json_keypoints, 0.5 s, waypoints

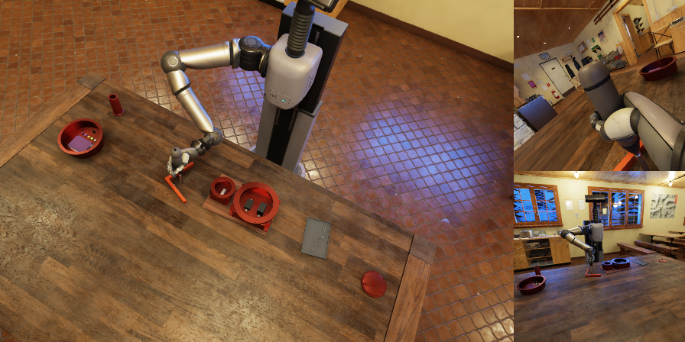R 544 -189 148, 93 30 -20, 30 -95 -2, 0, tips 14 41 100, 18 47 105, 4 46 104, -11 46 104. Base. Camera 977 258 1168, -50 -17 -85, -47 88 10
{"arm": {"points": [432.3, -224.8, 172.8, 541.0, -179.1, 148.4, 547.1, -198.2, 148.1], "thumb": [14.3, 40.9, 100.2], "index": [17.8, 47.2, 104.7], "middle": [3.8, 45.9, 104.0], "ring": [-10.9, 46.0, 103.6]}, "base": [0.0, 0.0, 0.000]}

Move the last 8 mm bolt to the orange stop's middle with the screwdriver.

{"arm": {"points": [425.3, -218.6, 173.6, 533.9, -172.9, 148.7, 540.0, -192.0, 148.4], "thumb": [16.9, 48.4, 96.9], "index": [16.6, 38.2, 100.5], "middle": [3.9, 45.8, 104.0], "ring": [-10.9, 45.6, 103.6]}}
